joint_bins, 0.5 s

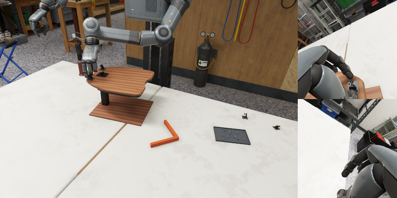R joints 29 124 -63 124 59 -22 64, 471 -505 1054, 0 0 -100, 96 -26 0, 12, tips 17 26 123, 25 67 125, 6 44 75, -13 40 67. L joints 48 7 -52 76 4 -97 86, 624 -21 966, -1 2 -100, -87 -49 0, 12, tips 17 -26 123, 25 -65 124, 6 -44 70, -13 -41 62. Torso joints 744. Base. Camera 1301 622 1406, -76 -37 -54, -45 89 2

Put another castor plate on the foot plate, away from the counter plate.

128 128 128 128 129 128 128 34 128 128 128 128 128 128 128 128 128 128 128 128 136 137 124 141 141 119 132 35 128 127 128 128 127 128 128 129 130 128 129 131 127 128 128 128
